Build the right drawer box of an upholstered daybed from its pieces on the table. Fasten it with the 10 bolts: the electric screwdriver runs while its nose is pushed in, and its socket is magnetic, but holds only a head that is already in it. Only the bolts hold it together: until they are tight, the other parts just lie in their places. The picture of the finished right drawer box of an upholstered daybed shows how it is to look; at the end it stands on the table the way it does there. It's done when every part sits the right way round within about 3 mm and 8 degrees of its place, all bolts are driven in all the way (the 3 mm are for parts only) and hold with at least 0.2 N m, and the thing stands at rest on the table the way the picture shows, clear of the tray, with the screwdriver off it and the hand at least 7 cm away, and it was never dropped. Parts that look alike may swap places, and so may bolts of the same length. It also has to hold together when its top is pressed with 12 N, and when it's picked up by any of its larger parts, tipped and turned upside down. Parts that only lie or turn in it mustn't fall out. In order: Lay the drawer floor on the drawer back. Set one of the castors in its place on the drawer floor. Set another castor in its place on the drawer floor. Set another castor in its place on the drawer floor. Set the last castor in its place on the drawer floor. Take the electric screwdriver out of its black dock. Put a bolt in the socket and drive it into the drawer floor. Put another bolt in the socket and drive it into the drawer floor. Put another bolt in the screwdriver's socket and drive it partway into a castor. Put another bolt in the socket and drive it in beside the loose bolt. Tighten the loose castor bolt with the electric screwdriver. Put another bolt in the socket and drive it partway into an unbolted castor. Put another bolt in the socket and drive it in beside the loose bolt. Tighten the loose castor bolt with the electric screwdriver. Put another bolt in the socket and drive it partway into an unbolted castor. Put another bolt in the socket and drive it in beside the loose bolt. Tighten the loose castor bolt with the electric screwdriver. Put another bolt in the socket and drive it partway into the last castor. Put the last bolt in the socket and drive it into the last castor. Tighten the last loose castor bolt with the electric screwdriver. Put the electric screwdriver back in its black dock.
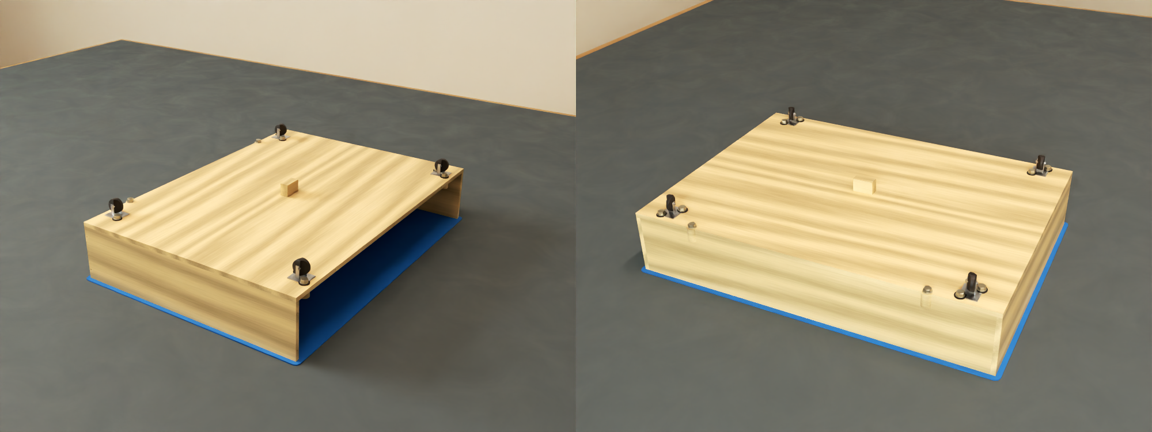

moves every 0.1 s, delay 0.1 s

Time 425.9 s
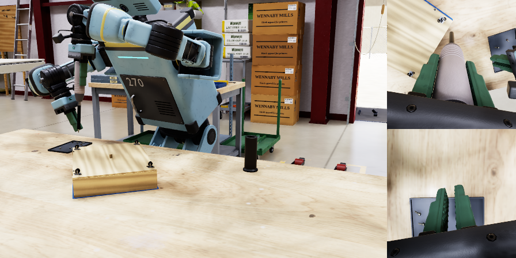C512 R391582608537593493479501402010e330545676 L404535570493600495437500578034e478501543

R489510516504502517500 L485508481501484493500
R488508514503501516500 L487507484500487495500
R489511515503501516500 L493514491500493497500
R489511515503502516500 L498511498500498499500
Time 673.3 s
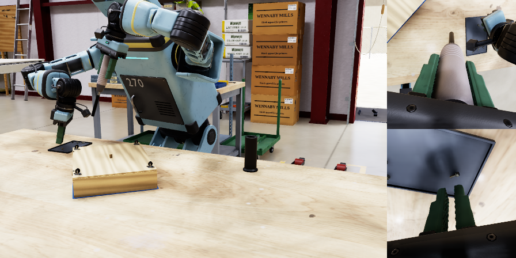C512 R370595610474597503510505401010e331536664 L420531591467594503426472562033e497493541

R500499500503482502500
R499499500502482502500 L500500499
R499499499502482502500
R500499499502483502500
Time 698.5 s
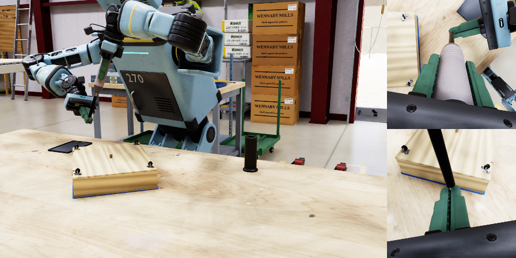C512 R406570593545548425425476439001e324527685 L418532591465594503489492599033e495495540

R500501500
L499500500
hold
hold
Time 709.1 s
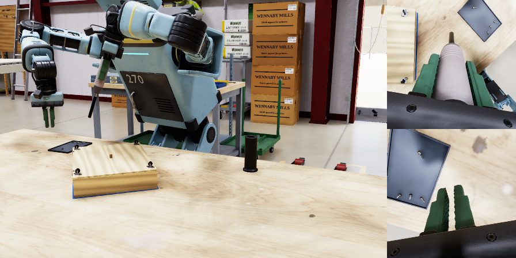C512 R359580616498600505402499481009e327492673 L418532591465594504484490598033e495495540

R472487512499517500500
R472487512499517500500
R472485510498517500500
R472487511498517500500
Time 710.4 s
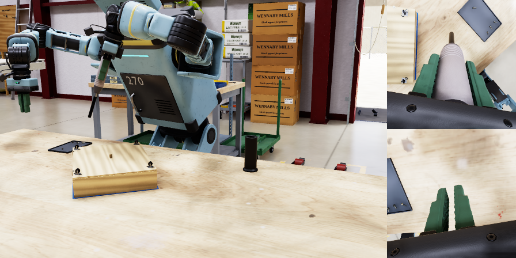C512 R334568626500600500406500533009e323494701 L418532591465594504484490598033e495496540

L501499501502495500500
L501498501503492500500
L501497500504489500500
L501496500505486499500
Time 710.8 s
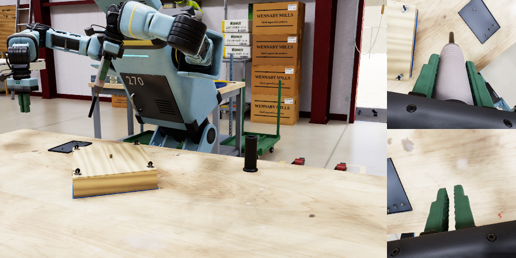C512 R334568626500600500406500533009e323494700 L418532591465593504475487596033e495496540

L501496500505485499500
L500497500505485500500
L501497500506485500500
L501496500506485499500
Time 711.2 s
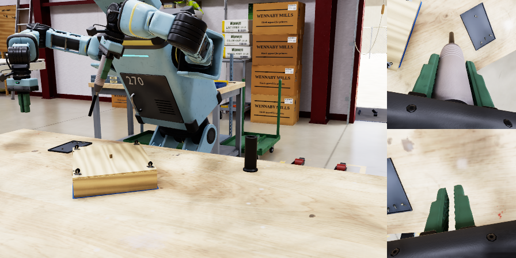C512 R334568626500600500406500533009e323494700 L419531591465594503453480586033e495495540

L501496500505484499500
L500497501505484500500
L500498501505485500500
L499501501505487499500e500496501
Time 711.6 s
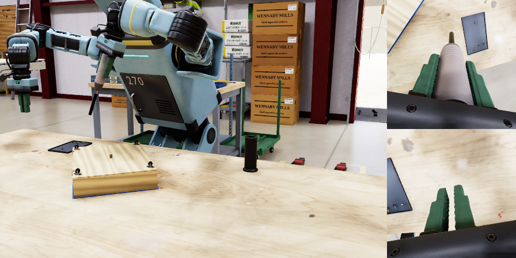C512 R334568626500600500406500533009e323494700 L419530592465594502434474570033e495494541

L498506501503492500500
L497507501501496500500
hold
hold
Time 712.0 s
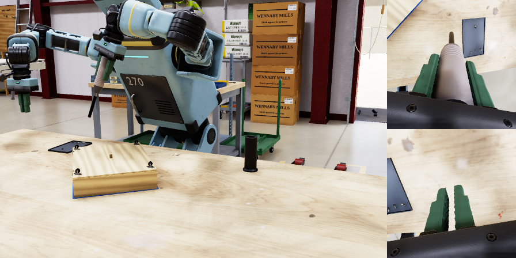C512 R334568626500600500406500533009e323494701 L418532592466594502426472561033e495493541

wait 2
R500499500
hold
Re500504501 L500498500e500505499
Re500509501
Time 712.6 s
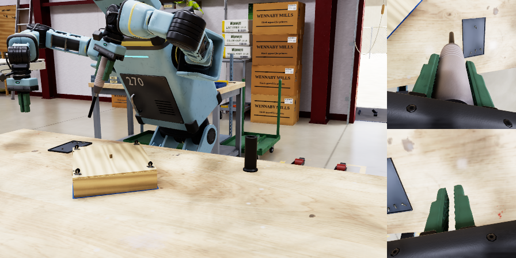C512 R334567626500600499406500533009e323494701 L418532592466594502426472561033e495493541

Re499511502 L500499500
R500499499 L500499500
Re500505500 Le499506500
hold
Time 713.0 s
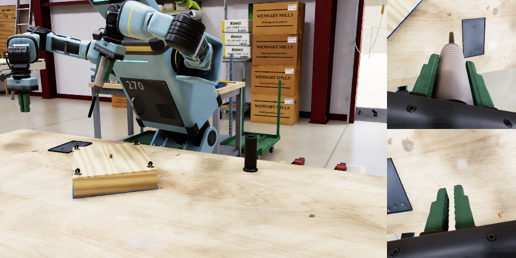C512 R334568625500600499406500533009e323498701 L418532592466594502426472562033e494496541

hold
R500498500
hold
hold
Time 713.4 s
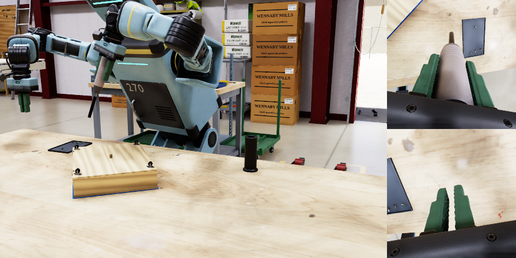C512 R334568626500600500406500533009e323498701 L418532592466594502426472562033e493497541

hold
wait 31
R502501499500499500500
R506503498500496501500
R512507496501493501500e498508491
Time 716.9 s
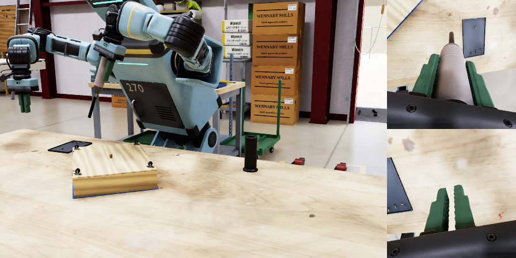C512 R334568625500600500405500531009e323499701 L418532592466594502426472561033e493497541

R520512492502489500500
R525516490502485500500
R527516489501483500500
R528516490502484500500
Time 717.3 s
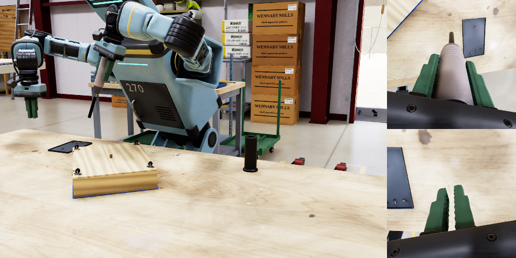C512 R344574622499600502401499513009e322501694 L418532592466594502426472561033e493497541

R527515490502484500500
R527515490502483500500
R527515490501483500500
R528516489501484500500e506502471
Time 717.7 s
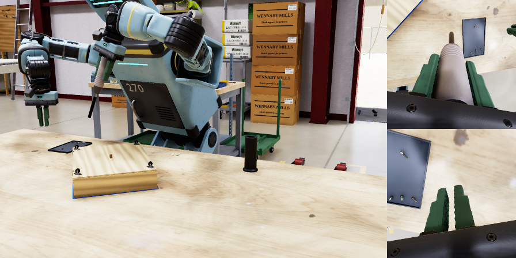C512 R356581617498600505401498487009e323503682 L418532592466594502426472561033e493497541

R528517490502484500500
R527519490502484500500
R525522492501486500500
R519522494501489500500
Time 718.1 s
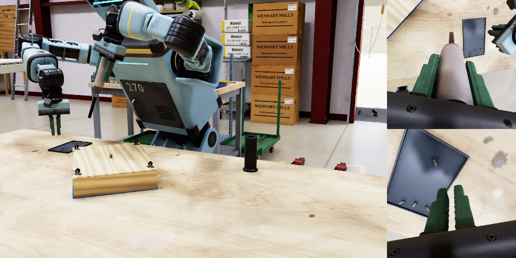C512 R368589613496600507407499463009e327505669 L418532592466594502426472561033e493497541

R510518497
R504511499
R501505500
hold
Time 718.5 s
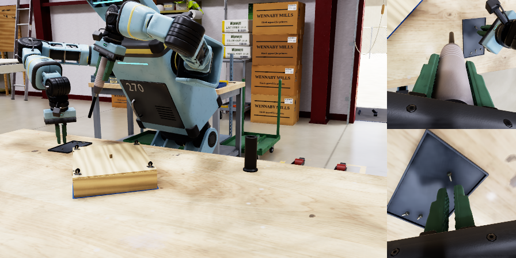C512 R372596612496600507410499457009e329510662 L418532592466594502426472562033e493497541

R499500500500499500500
hold
hold
hold
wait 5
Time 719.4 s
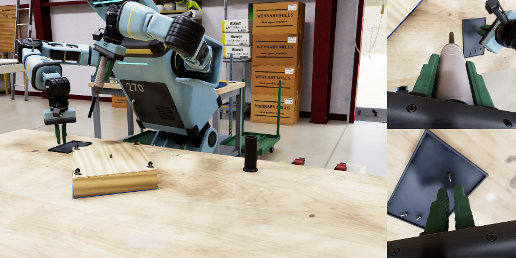C512 R372596612496600507410499456009e329510662 L418532592466594502426472561033e493497541

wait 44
R501503499e501498497
R501506497 Le501500500
R501508497
R501508497
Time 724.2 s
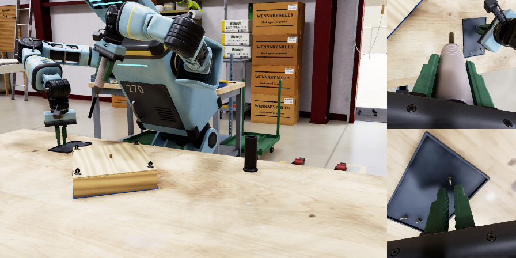C512 R372597611495600507410499456009e329510661 L418532592466594502426472562033e493498541

R500510499
R499506498
hold
hold
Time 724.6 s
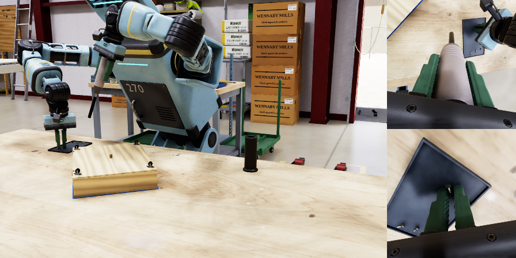C512 R372601610495600507410499456009e330512659 L418532592466594502426472562033e494497541

R500501500500501500491
hold
hold
hold
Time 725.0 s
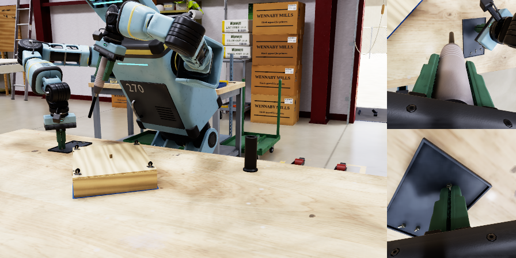C512 R372601610496600507410499456002e330512659 L418532592466594502426472561033e494497541

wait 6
R500499500
R501492501499499500500
R504483499496498499500
R509476496492498496500
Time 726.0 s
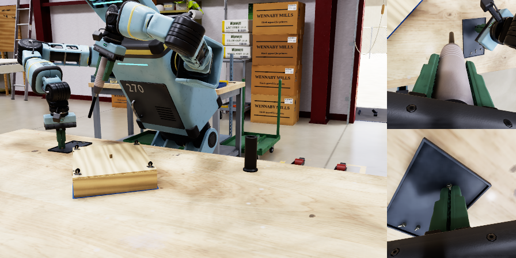C512 R373599610496600507410499456001e330511660 L418532592466594502426472561033e494497541

R513475494488497494500
R514481492485495494500
R515487489484494494500
R517490489484495493500
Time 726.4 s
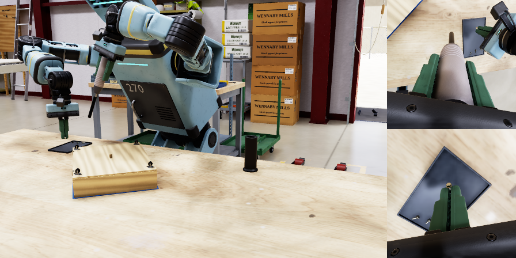C512 R378589608503599489413497452001e327508667 L418532592466594502426472561033e494497541

R518491490483495493500
R517493491483495493500
R516493491484494493500
R516492491484494493500
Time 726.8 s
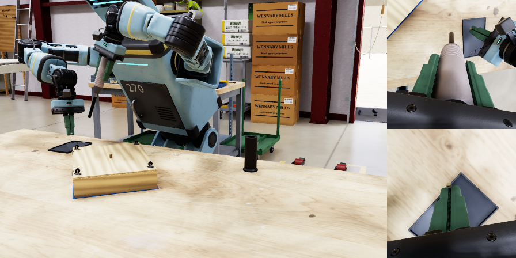C512 R385585603514593466416493446001e324511674 L418532592466594502426472561033e494497541

R517491491483495493500
R517490492483495493500
R517490492483495493500
R516491491483495493500
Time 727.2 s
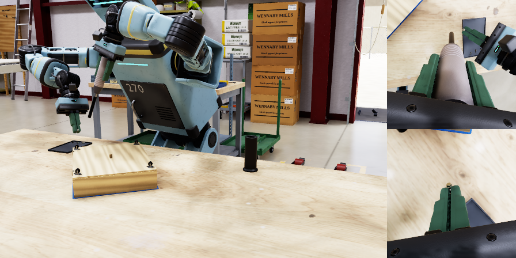C512 R392581599527579445420487441001e322518680 L418532592466594502426472561033e494497541

R516490491484495493500
R517490492484495493500
R515490493485495494500
R512492495487496495500
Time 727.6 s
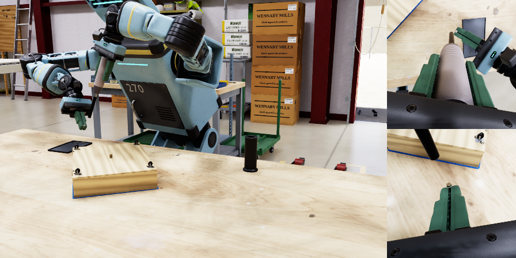C512 R400577595539560431423480439001e322528684 L418532592466594502426472561033e494497541

R508494497491497496500
R504497499
hold
hold
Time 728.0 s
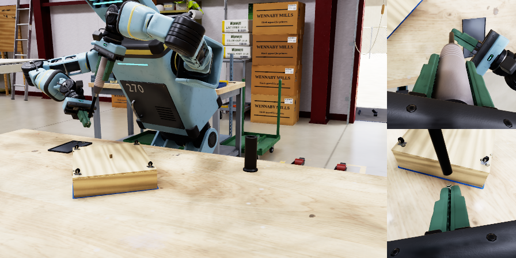C512 R403574594546548425425476439001e322534687 L418532592466594502426472561033e494497541

hold
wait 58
R500499499
R501496498
R501494498
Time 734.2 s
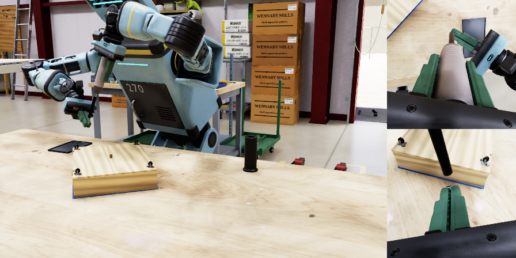C512 R403574594545548425425476439001e322534686 L418532592466594502426472561033e494497541

R502493498
R502492499
R502493500
R502496501 L500499500500502501500
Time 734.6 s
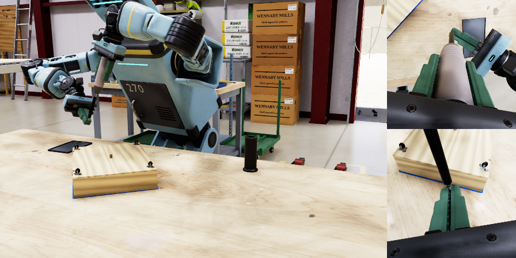C512 R404571593545548425425476439001e322532685 L418532592466594502426472561033e494497541

L500499500497509501500
L500499500495515501500
R501499500 L500500500494517501500
L500500500494518501500
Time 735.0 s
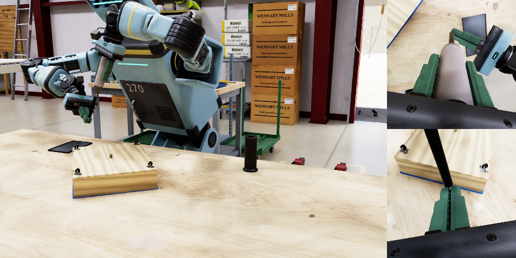C512 R405570593545549425425476439001e322532685 L418532592466594503435474571033e493498540

R501499499 L500500500494518501500
L499500500494517501500
L499500500494517502500
L500500500494517502500e502501499
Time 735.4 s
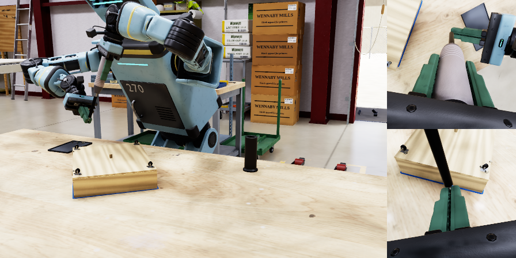C512 R405570593545549425425476439001e322532684 L418532591466594503457482588033e493500540

L500499500494517502500
L500500500494518501500
R501500501 L499501500495518501500
L499499500494517501500
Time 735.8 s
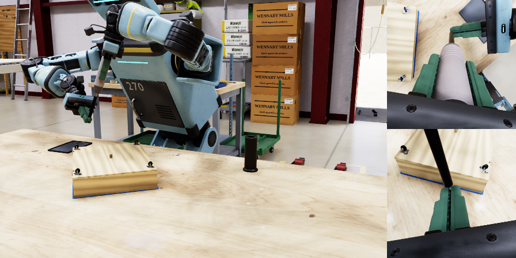C512 R405570593546548425425476439001e323531685 L418532591465594503483491598033e493500540

L500499500494517502500
L500499500496513501500
L500499500501499501500
L500499501505487500500
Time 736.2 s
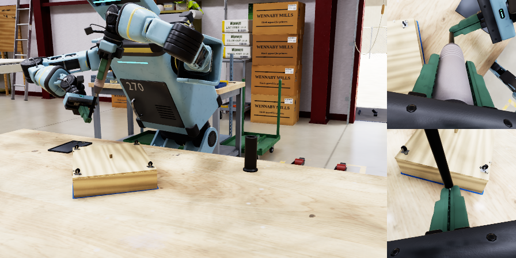C512 R405570593545548425425476439001e322531685 L418532591465594504507499600033e492502540

L500499501506483500500
L500499501505485500500
R499501500 L500499500504492500500e503497501
R499502500 L500499500502497501500
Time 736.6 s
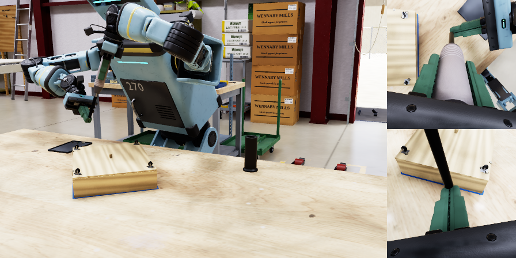C512 R405570593546548425425476439001e322531685 L418532592465594503485492599033e492501540

hold
hold
hold
hold
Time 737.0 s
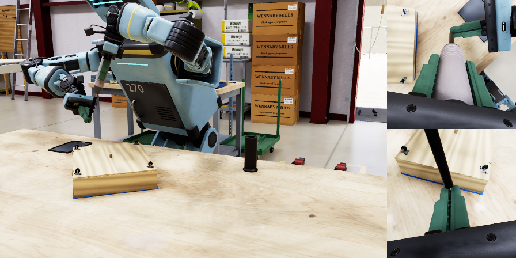C512 R405570593546548425425476439001e322532685 L418532591465593503483490598033e493501540

hold
hold
R500501500 L500498500499503500500
R501499500 L500499500498506501500
L500499500498506501500
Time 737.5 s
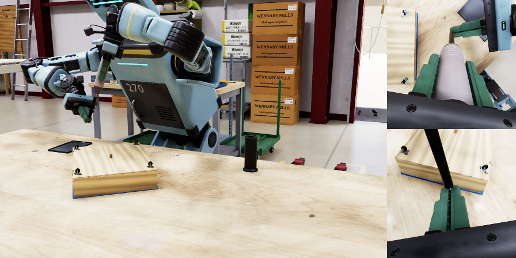C512 R405570593545548425425476439001e322532685 L418532591465594503486491599033e493501540

hold
R501499500
hold
hold
hold
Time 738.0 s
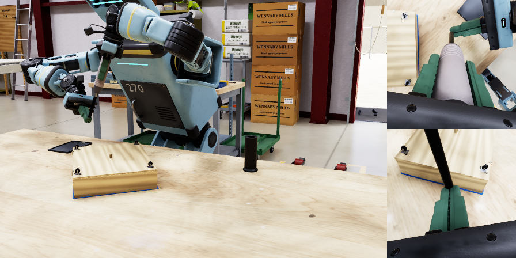C512 R405570593545549425425476439001e322531684 L418532591465594503490493599033e493501540

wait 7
R500499500500500500514
R500500500500500500510
hold
hold
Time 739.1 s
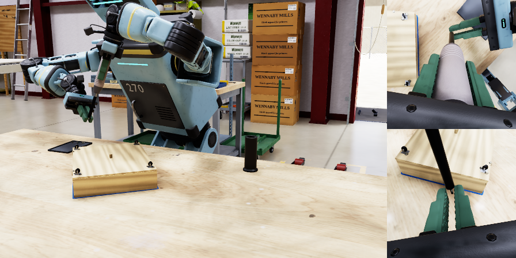C512 R405569593545548425425476439010e322531684 L418532591464593503490492599033e493501540

hold
R497502503 L503496499
R493504507502501501489 L506492497500499500500
R489507513506503502500 L506493486500497498500
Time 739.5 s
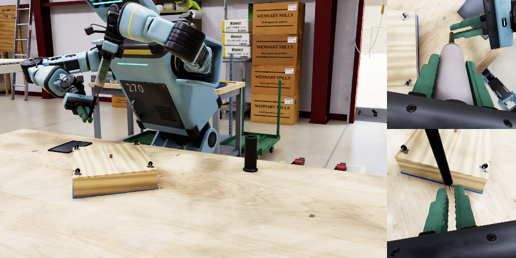C512 R404570594545549425424476439004e322531685 L419531591464593503490492599033e494501540

R486510518512505504500 L503497470501493496500
R485512519516505506500 L500501457501489495500
R485513519517506506500 L498503450500487494500
R486512520517506506500 L498504448500487494500e510503499
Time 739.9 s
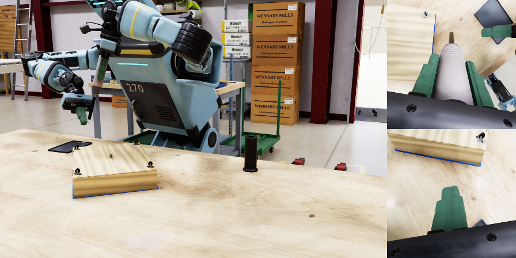C512 R398574601536565433422482440000e321524688 L420531576470596500477493597033e499502539

R485511520517506506500 L499505448501487494500
R486509519517506506500 L500503447501487494500
R486509519516506507500 L500502445500487494500
R487510520517506507500 L499503444500486494500e497498500
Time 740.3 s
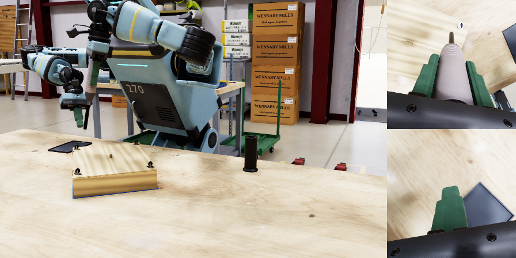C512 R391579610524583449417490445000e321517688 L419533553480598497457494590033e501504538

R487510520517506506500 L497504445500486494500
R486510519517507506500 L497505446500487494500
R486511520517507506500 L498507448500487494500
R486508519516506506500 L497503449500487494500
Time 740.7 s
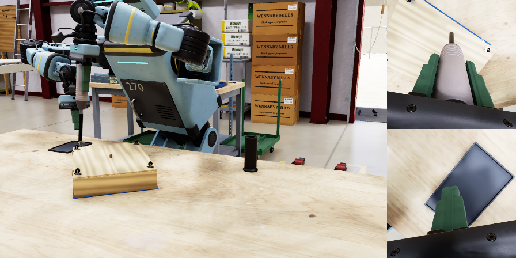C512 R385584619511595470413495452000e322511684 L418535528491599495439498579033e498504539

R486508521516506506500 L497503449500487494500
R487507521517506506500 L496504452500488495500
R487507521517506506500 L497507458500489495500
R487509520516506506500 L499510471499492496500
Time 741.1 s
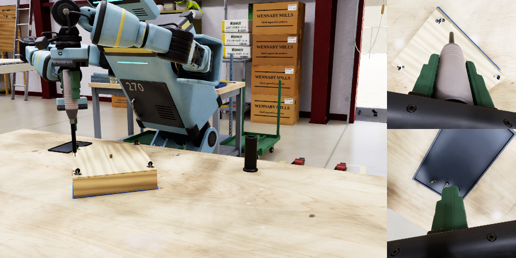C512 R379587628501600495409499459000e323509680 L417538507501600496425503566033e486503540

R487513520516506506500 L499511487
R491515515512504505500 L499508496499499500500
R496516507506502503500
R499512502502501501500e502504493
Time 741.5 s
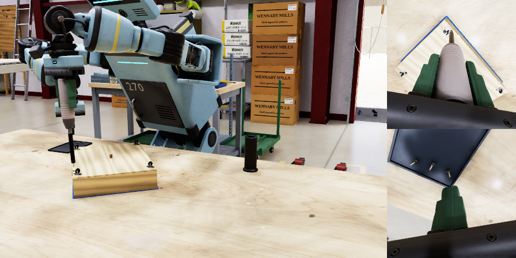C512 R375593635494599515406499466000e324510675 L417543501504600495422506562033e480505542

R500505501
L500499501
hold
hold
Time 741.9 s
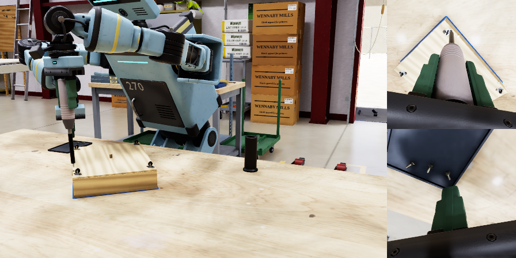C512 R375596636494599516406499466000e324511674 L417543501503600495422506562033e480505542

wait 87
R500501500
R501505498 L501502501
R502508496 L501506501
R502508495 L501508500
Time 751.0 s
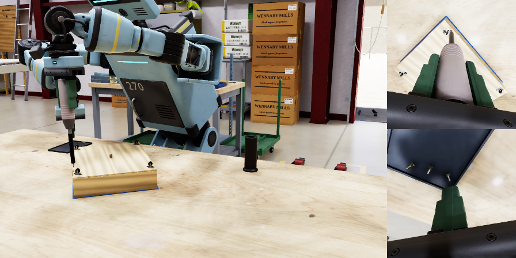C512 R375596635494599516406499467000e324511673 L417543501503600495422506562033e481505541

R502507494 L501507500
R503504493 L501504501
R503501491 L501502500
R503501491
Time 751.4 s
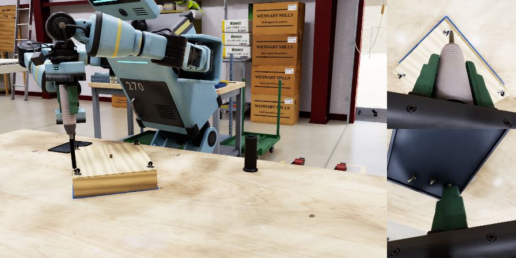C512 R376599632494599516406499466000e325513670 L418546501504600495422506562033e482507541

R503501491 L500501500
R502499494 L499501500
R501497498500500500514 L499501500
R500492501500500500510
